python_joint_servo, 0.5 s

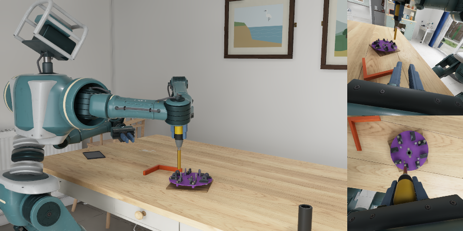R joints 82 63 -70 109 -90 103 21, 431 -301 221, 1 0 -100, 41 -91 0, 36. L joints 38 16 -22 69 104 -98 99, 473 54 145, -34 -92 -22, -94 34 0, 18. Torso joints 361. Base. Camera -783 -1405 543, 72 68 -14, 68 -73 0
right.servo_j([1.426, 1.092, -1.219, 1.897, -1.572, 1.793, 0.373])
right.gripper.move(0.036)
left.servo_j([0.671, 0.276, -0.380, 1.198, 1.822, -1.718, 1.735])
left.gripper.move(0.018)
torso.move(0.361)
base.move(0.000, 0.000, 0.000)

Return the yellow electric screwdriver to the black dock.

right.servo_j([1.466, 1.073, -1.198, 1.872, -1.541, 1.851, 0.373])
right.gripper.move(0.000)
left.servo_j([0.670, 0.277, -0.380, 1.200, 1.822, -1.718, 1.735])
